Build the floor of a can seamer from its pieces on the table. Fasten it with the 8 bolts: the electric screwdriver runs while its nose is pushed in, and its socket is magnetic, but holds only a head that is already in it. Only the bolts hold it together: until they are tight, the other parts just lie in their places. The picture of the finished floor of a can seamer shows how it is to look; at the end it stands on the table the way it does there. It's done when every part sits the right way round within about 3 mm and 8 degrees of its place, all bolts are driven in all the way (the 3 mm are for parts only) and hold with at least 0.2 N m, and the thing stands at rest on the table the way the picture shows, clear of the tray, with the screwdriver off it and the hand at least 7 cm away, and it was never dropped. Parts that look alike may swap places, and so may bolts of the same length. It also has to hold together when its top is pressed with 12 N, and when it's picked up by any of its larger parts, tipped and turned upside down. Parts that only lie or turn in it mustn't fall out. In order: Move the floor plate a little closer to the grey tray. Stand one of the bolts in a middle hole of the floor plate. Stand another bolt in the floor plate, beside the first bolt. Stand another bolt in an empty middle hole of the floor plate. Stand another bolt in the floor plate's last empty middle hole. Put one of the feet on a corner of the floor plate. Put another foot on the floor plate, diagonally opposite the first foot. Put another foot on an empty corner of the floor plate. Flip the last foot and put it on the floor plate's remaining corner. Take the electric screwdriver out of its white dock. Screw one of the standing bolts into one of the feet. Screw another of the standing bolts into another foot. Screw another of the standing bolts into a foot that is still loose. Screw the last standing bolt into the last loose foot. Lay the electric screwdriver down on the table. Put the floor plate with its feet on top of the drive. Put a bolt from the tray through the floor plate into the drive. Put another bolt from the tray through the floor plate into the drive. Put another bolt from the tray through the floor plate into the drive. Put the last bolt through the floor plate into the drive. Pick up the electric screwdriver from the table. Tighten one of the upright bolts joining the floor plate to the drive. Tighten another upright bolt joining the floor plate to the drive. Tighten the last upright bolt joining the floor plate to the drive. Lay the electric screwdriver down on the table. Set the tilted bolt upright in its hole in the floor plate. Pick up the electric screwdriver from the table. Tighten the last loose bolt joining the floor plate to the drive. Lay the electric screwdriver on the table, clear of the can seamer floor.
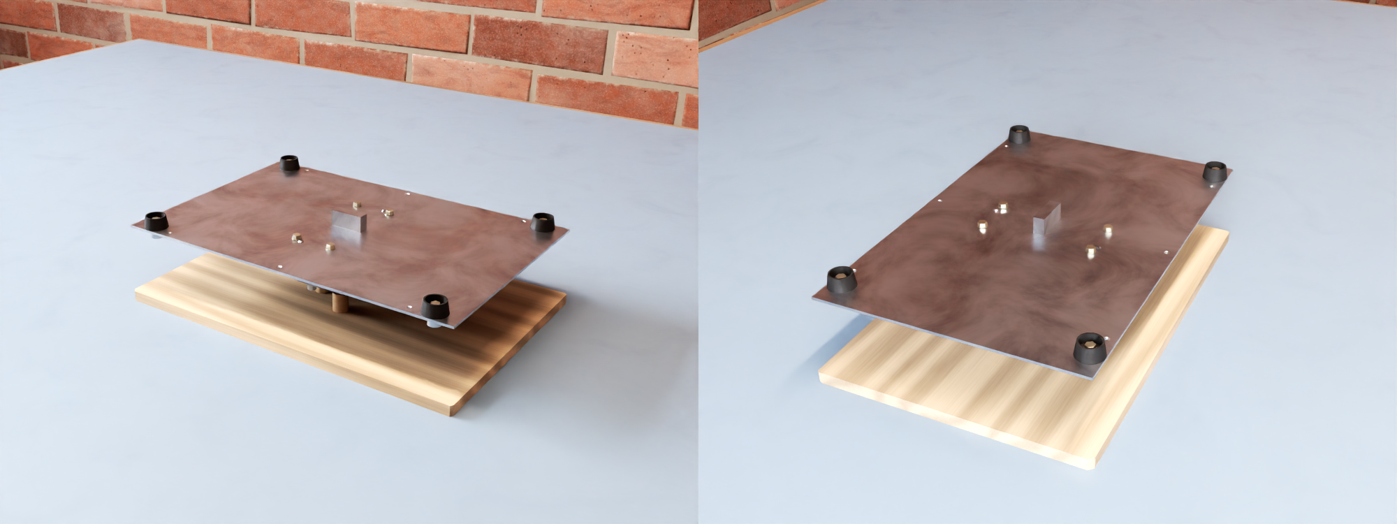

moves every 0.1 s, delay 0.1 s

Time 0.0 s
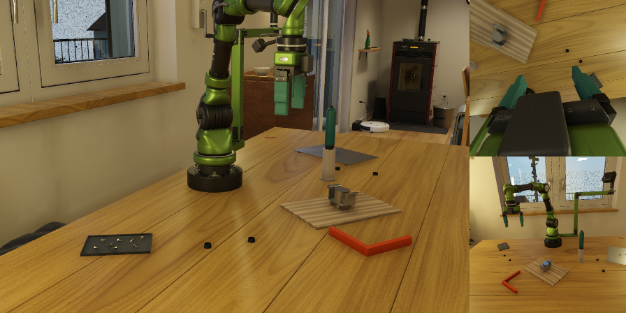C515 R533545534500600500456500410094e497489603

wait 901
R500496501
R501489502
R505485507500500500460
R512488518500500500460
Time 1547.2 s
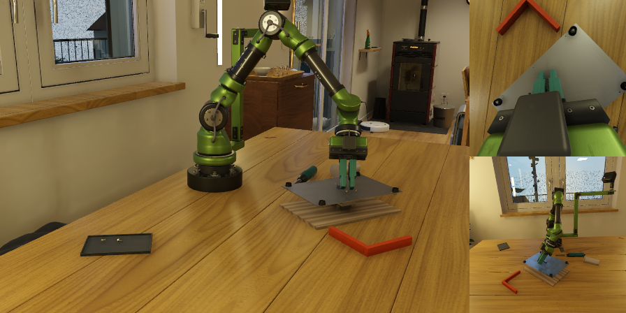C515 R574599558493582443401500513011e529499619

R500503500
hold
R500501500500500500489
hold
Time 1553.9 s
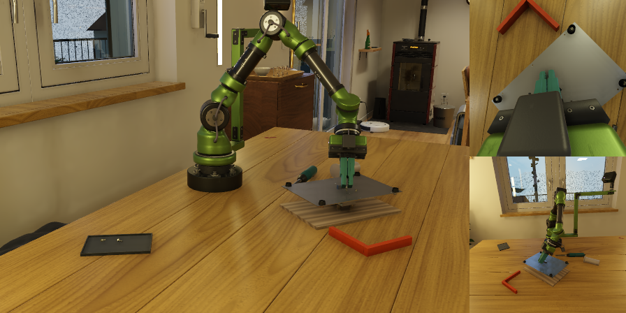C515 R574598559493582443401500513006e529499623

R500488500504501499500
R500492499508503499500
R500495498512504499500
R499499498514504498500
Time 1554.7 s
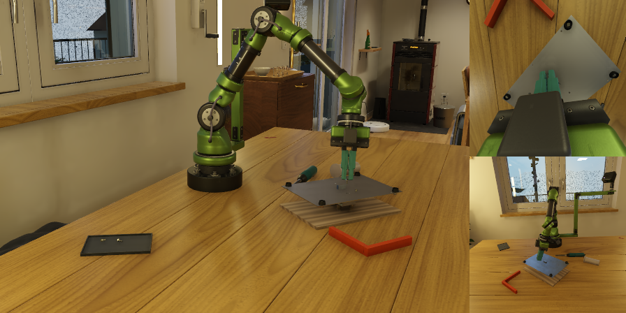C515 R574593558494596473402500521006e524496612

R500503497514503497500
R500503498512503497500
R499503499510503497500
R499503499508502497500
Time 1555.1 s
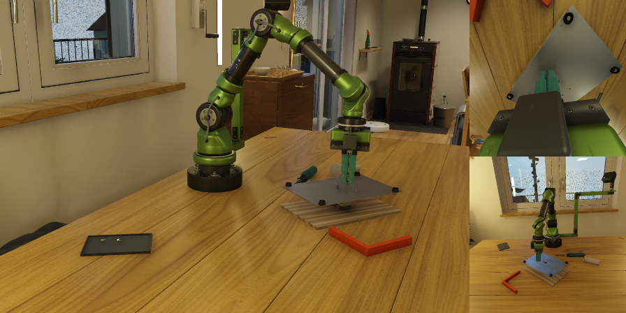C515 R574595557498600493403500526006e523498605

R500506499505501498500
R500508499503501500500
R500506500
hold
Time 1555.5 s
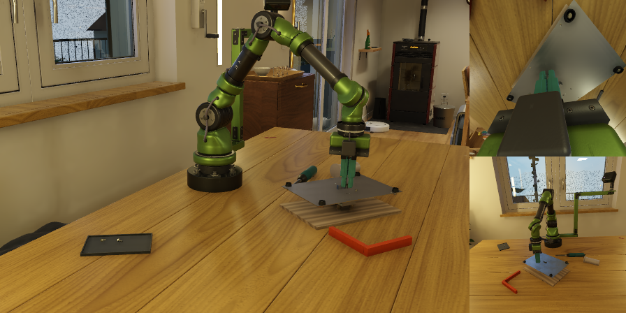C515 R573597556500600500404500528006e524499601

hold
hold
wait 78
R500501500
R500503500
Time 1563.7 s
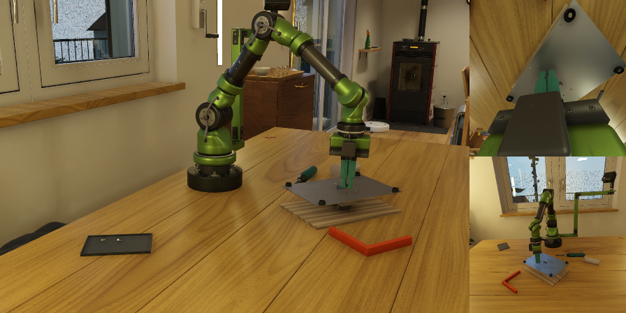C515 R574597557500600500404500528006e524499601

R500505500
R500505500
R500504500
R500503500
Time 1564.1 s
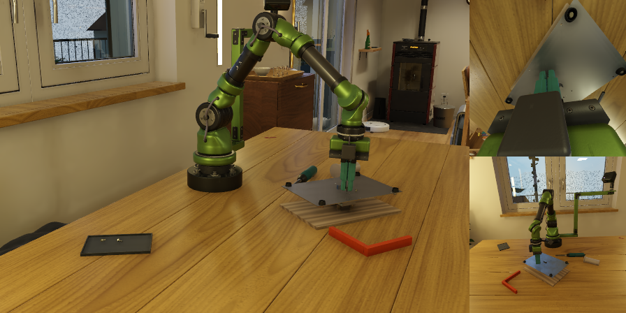C515 R573599557499600500404500528006e525500600

R500503500500500499500
hold
R500501500
hold
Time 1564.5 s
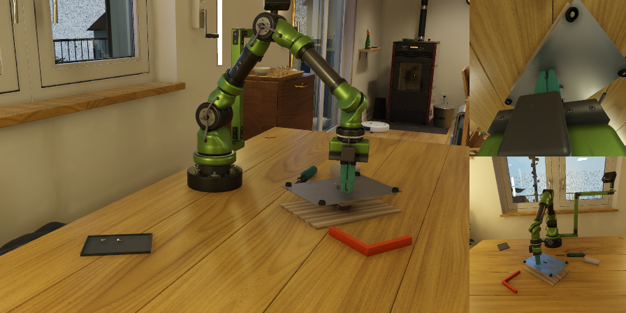C515 R574600557500600500404500528006e525500600

R500501500
R500501499
hold
R501501500
R501502501
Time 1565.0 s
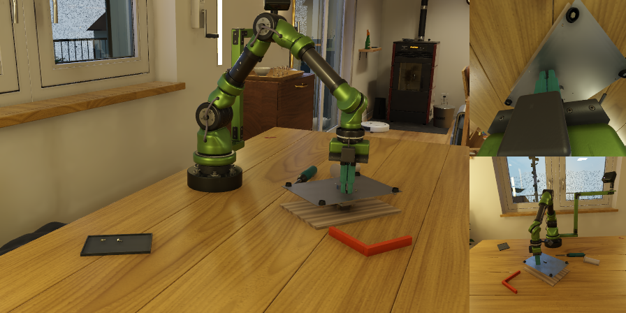C515 R573601556500600500404500528006e525500600

R500502501
hold
R499501500
R499501499
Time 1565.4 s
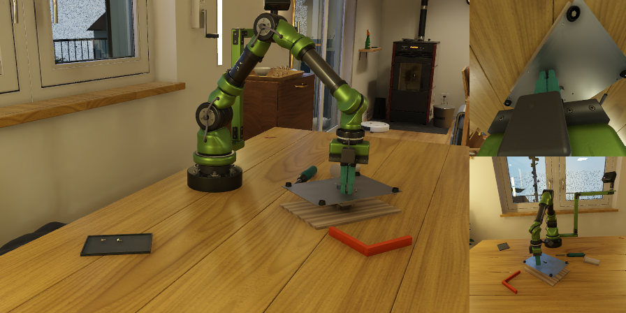C515 R574601557500600500404500528006e526500600

R500501499
R501501500
hold
R500501500499500500500
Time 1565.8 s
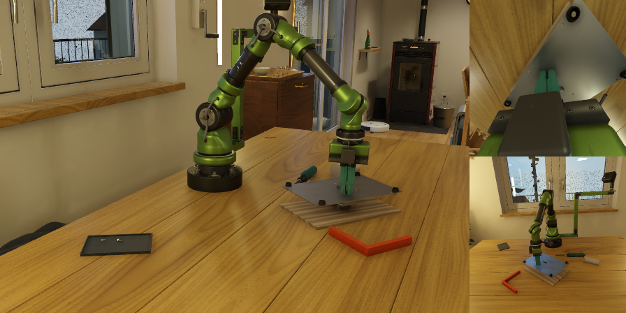C515 R573602556500600500404500528005e526500600

hold
hold
hold
hold
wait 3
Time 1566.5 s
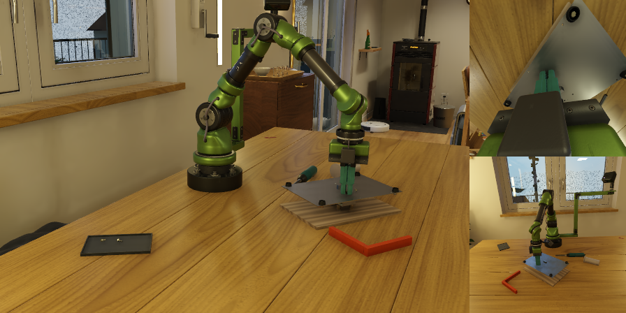C515 R573602557500600499404500528005e526500600

hold
Re505501505
hold
hold
hold
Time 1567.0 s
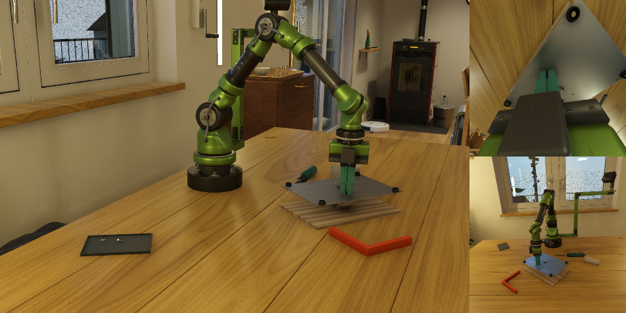C515 R573602557500600499404500528005e527501601

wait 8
R500500500500500500515
R500500500500500500512
hold
hold
hold
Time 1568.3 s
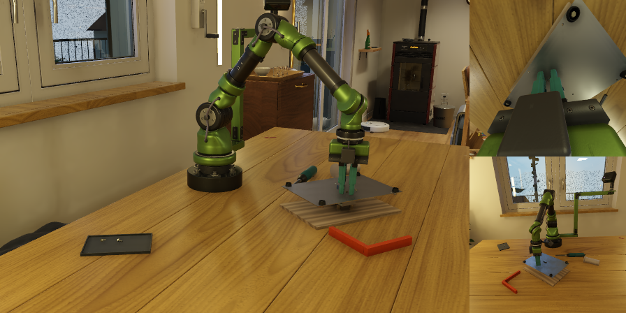C515 R574602557500600499404500527017e527501601

hold
hold
hold
hold
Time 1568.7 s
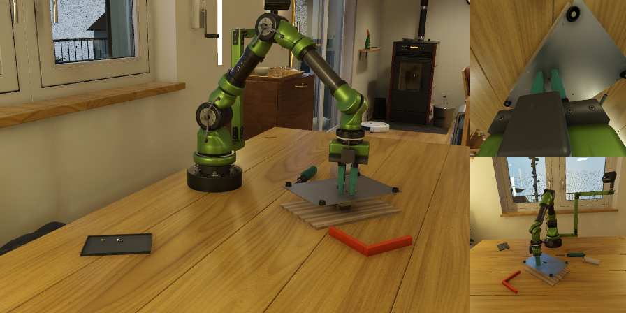C515 R573602557500600499404500528017e527501601

hold
hold
hold
hold
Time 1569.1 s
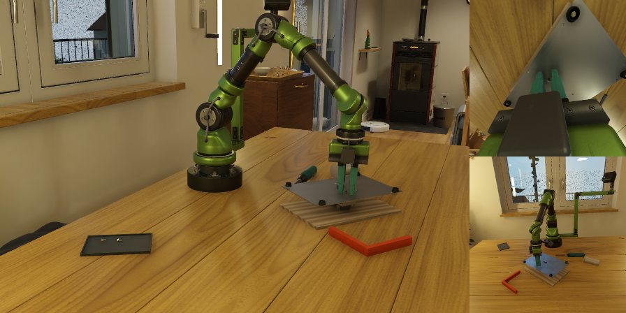C515 R573602557500600499404500528017e527501601

hold
hold
hold
hold
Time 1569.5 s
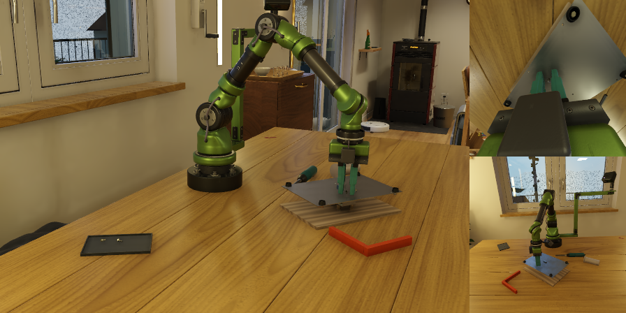C515 R573602557500600499404500528017e527501601

hold
hold
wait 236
R500500500500500500511
R500494500
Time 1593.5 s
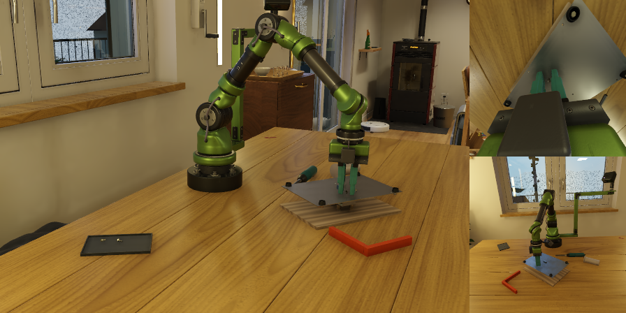C515 R573602557500600499404500528017e527501601

R500486499
R497484492498498501500
R492487482495496502500
R486491469491493503500
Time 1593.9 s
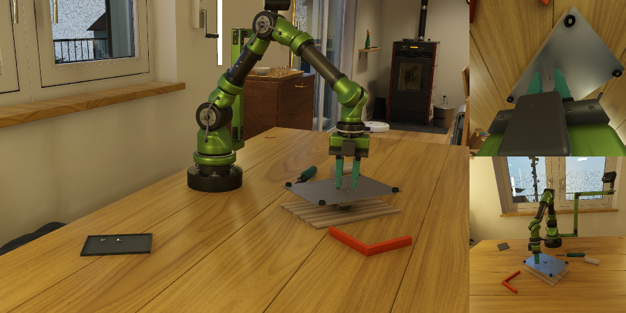C515 R572596554499600497403500525028e525499602

R480495458488490504500
R477498453487489505500
R477499453488489506500
R476498454488488507500
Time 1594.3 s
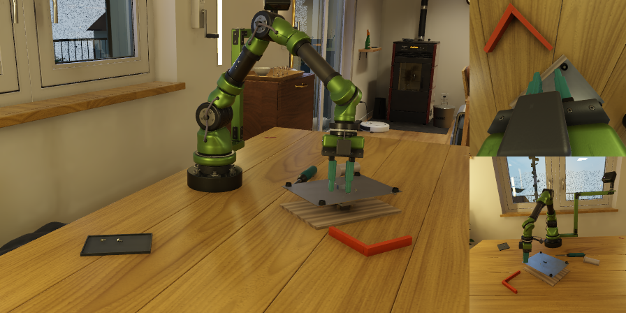C515 R564594536495598479401497511028e524499600

R475497455488488507500
R475495457489488508500
R475494459489488509500
R474493461490487509500
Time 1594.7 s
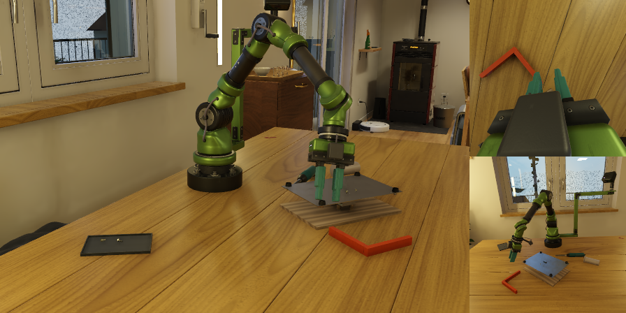C515 R553593516489592462401486494028e524501596

R474492462490487509500
R473492462490488510500
R471492463491488510500
R469492462491488510500
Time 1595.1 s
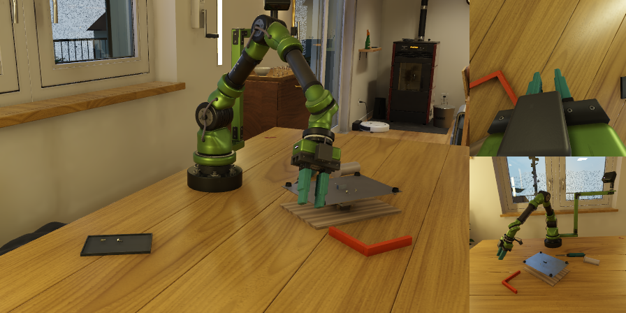C515 R541589499485583446407469479028e524502592

R468491461491489510500
R467490463491490509500
R465491465491491508500
R463491467492492507500
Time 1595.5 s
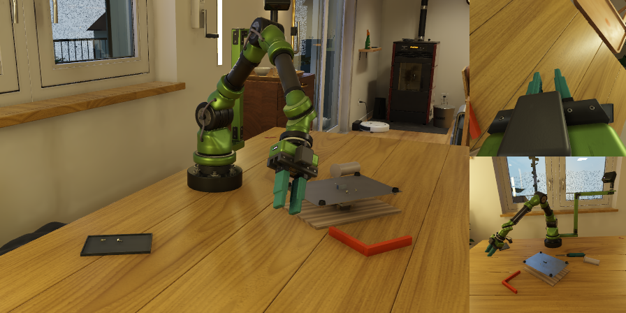C515 R526585482484573433417453469028e522504587

R460491469492493506500
R458491472492493506500
R457490475492493506500
R455490477493492507500
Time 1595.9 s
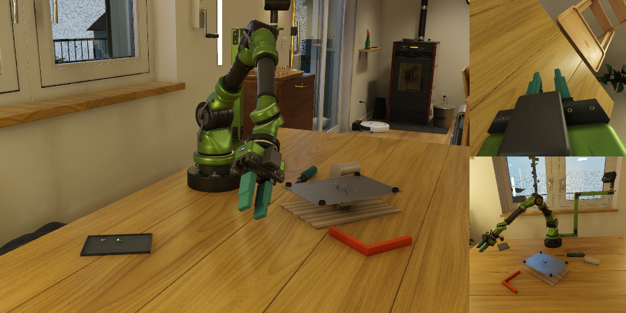C515 R509582469486562423426441466028e517506580

R454492480494491509500
R457493484496490511500
R462494489498488513500
R467496493499488514500
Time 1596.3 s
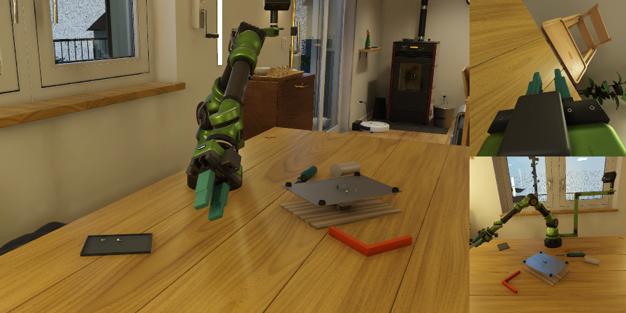C515 R489578460489555417441429461028e510507574

R472500497501488514500
R477504499503488513500e488502494
R479505501503489513500
R481507503504489513500
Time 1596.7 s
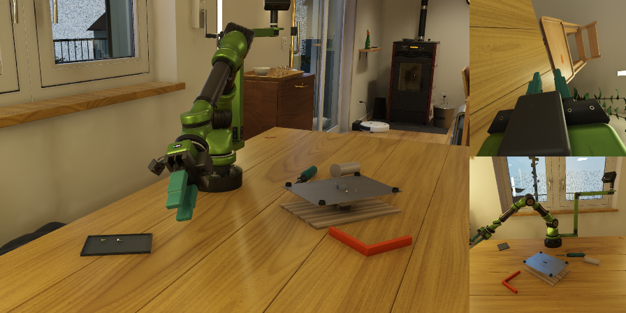C515 R477579459493555417466420451028e503508571

R481507505505489513500
R482508506506489513500
R483509507506489513500
R483510509507489513500
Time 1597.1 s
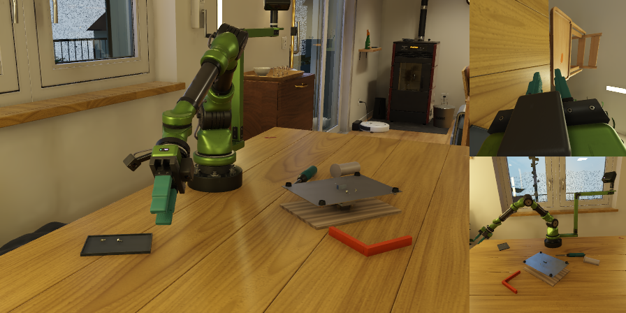C515 R469582461496560420492420441028e499508569

R483511511508488512500
R482512513508488511500
R481512514508489511500
R480512515509489511500
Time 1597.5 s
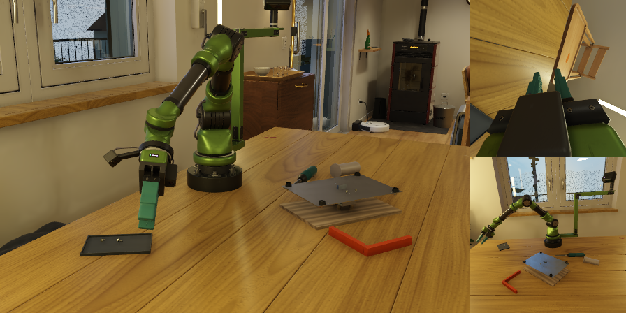C515 R461587466498568427518428433028e496509568

R481512517510489511500
R481512519510489510500
R481512521510489510500
R480512522511489509500
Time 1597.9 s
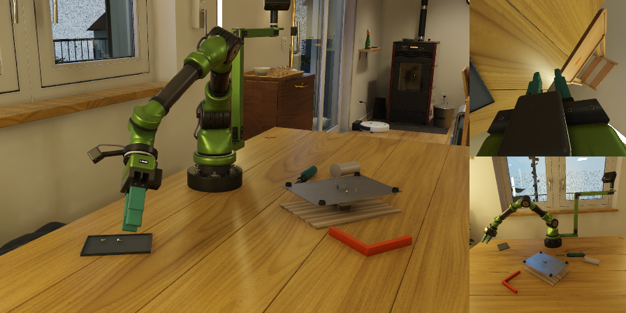C515 R453592474498578437540443428028e494510566

R480512523512489509500
R479511525512489508500
R479511527513489507500
R477510529513489507500
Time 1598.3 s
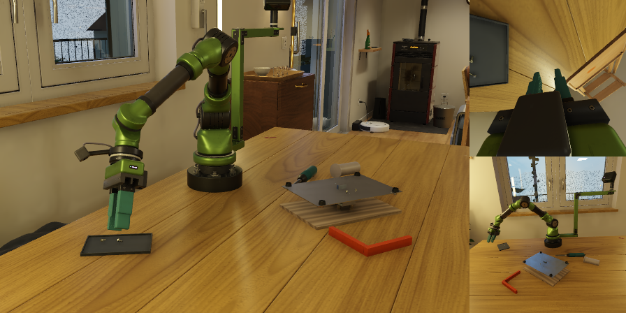C515 R443597485496587452559463428028e492512565

R478509530513490507500e499506494
R479509532514490506500
R480508532515490505500
R481506531514492504500
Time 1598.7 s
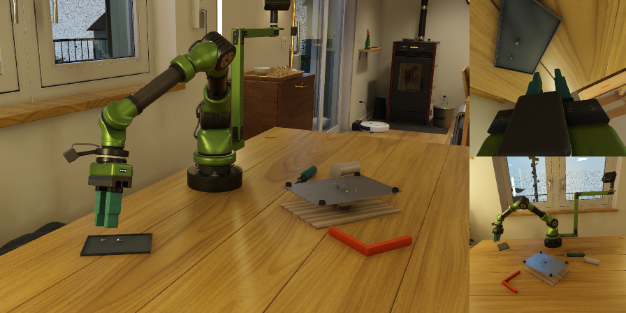C515 R434601499494595470573484434028e491514563

R483505529512493503500e500508494
R487506524510494502500
R491507518508495501500
R493509511505497501500
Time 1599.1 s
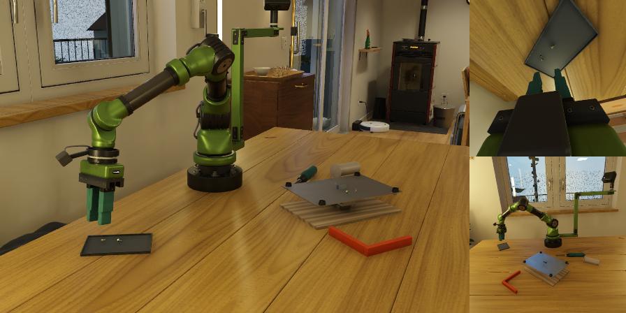C515 R427604510492599486580498440028e490516561

R498512503
R500509500
R500504500
hold
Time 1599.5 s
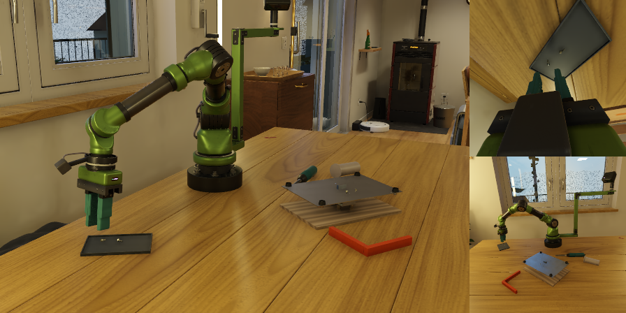C515 R426608512492599489581500442028e489519559

hold
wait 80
R500501500500500500482
R500506499
R500510498500501500500
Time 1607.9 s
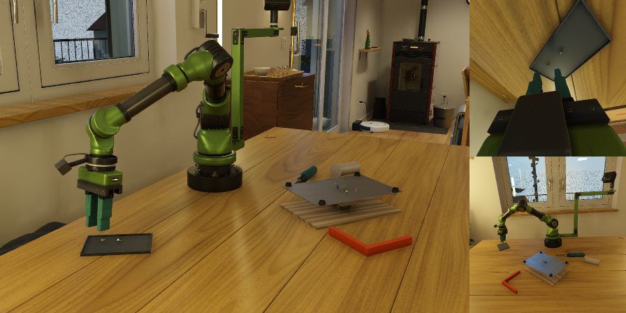C515 R426608512492599489581500442028e489519559

R500511498
R500510498
R500509498
R500507498500501500500
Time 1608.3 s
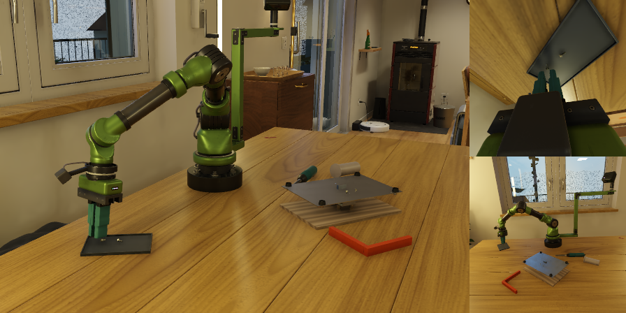C515 R426613511492599489581500441010e488521557

R500505498
R500504499
R500504500
hold
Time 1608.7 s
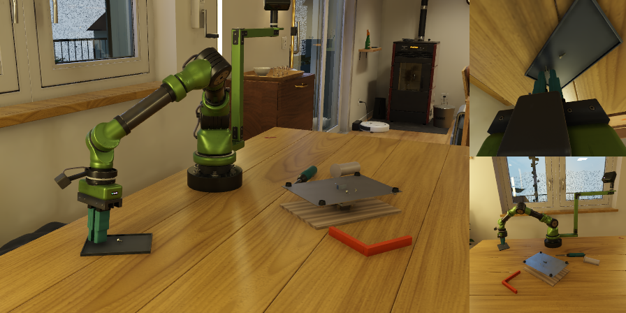C515 R426615510491599489580500440010e488523556

R500501501
R500501500500500500490
hold
R500500500
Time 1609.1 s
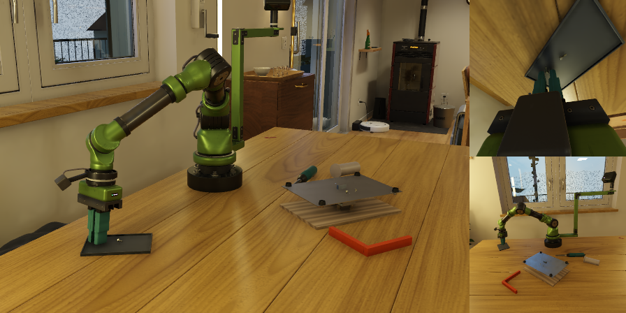C515 R426616510491599489580500440010e488523556

hold
hold
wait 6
Re504505497
hold
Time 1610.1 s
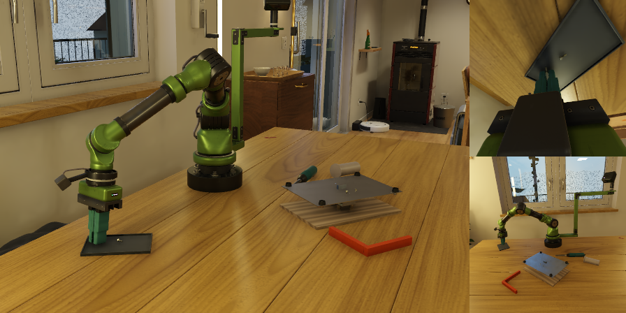C515 R426616511491599489580500440006e488523556

hold
hold
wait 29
R501495500
R502487500
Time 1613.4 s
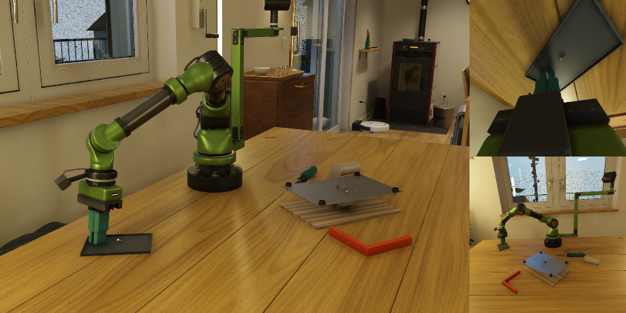C515 R426616511491599489580500440006e489524555

R509481498498500500500
R517477495496500500500
R527477493492500501500
R534478492487499503500
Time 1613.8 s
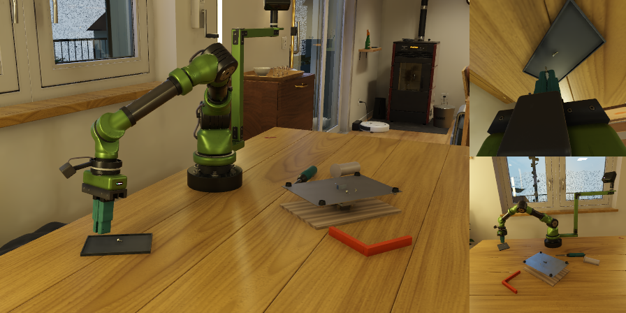C515 R430608509491599486580498440006e493519559

R538480492484499505500
R540481492483500504500
R541482492483501503500
R542481492483502503500
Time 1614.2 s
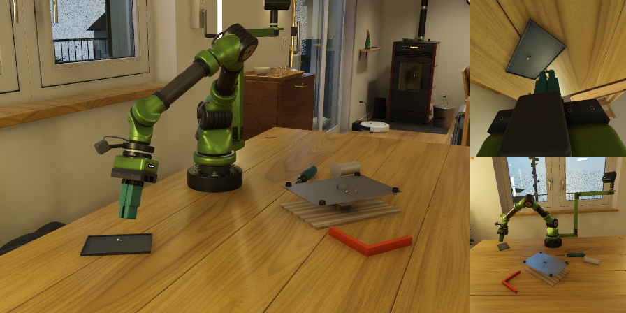C515 R446599506486592463581489442006e505508572

R544482492484503502500
R545484493485504501500
R545484494486505502500
R544484496488505502500
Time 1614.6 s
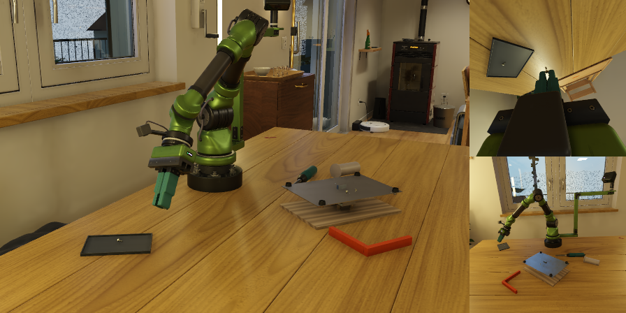C515 R466591503481580443579477443006e512499587

R544486498490505502500e522499525
R544488501492505503500e550516525
R544490505492505505500e574537531
R546489508492504507500
